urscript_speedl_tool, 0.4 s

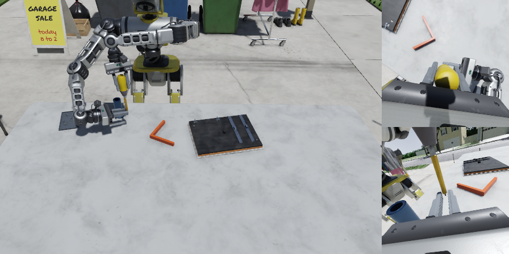R -321 882 1109, 90 16 42, 42 0 -91, 14. L -308 738 1108, 16 93 -34, -91 0 -42, 37. Base. Camera 978, 0 66 75, 100 0 0

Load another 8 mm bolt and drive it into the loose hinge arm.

speedl(in_tool([-0.002, -0.006, -0.060, -0.01, -0.05, 0.07]), a=5) # right
rq_move(222) # right
speedl(in_tool([0.034, -0.052, -0.020, -0.02, 0.00, 0.06]), a=5) # left
rq_move(191) # left
set_base([0.000, 0.000, 0.000])
